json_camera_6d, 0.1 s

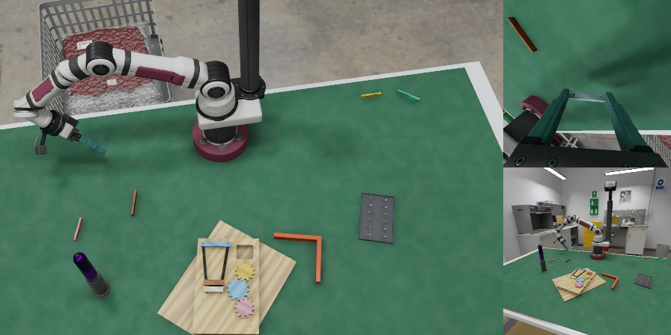R -461 -61 1708, 56 39 73, -68 -29 68, 59. Camera 1504, -1 -50 -87
{"arm": {"position": [-0.461, -0.061, 1.708], "rotation": [-0.477, 0.873, -0.103, -0.676, -0.289, 0.678], "gripper": 0.059}}

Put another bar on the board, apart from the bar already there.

{"arm": {"position": [-0.442, -0.029, 1.682], "rotation": [-0.437, 0.858, -0.272, -0.630, -0.076, 0.773], "gripper": 0.051}}
